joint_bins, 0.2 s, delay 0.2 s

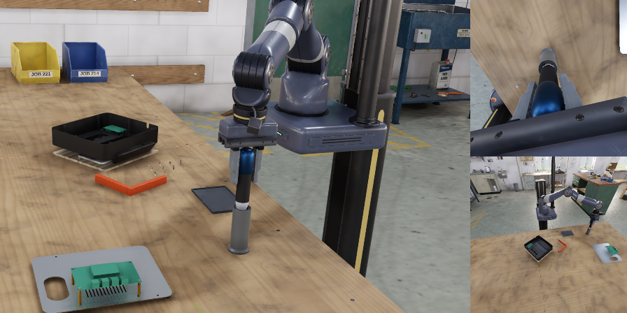R joints -51 69 30 0 81 142, 476 511 169, 0 0 -100, 100 -2 0, 34. Torso joints 528. Base. Camera 1029 1664 664, -39 -86 -33, -92 39 8

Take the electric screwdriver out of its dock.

128 123 121 128 140 128 0 128 128 128 128
